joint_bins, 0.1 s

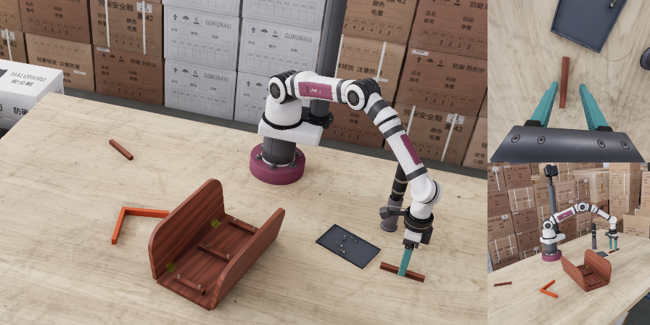R joints -51 61 64 -17 64 -48, 327 407 25, 0 0 -100, -99 14 0, 44. Camera 1606 226 1195, -79 -16 -59, -25 97 7

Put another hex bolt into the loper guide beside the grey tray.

128 129 129 129 126 129 140
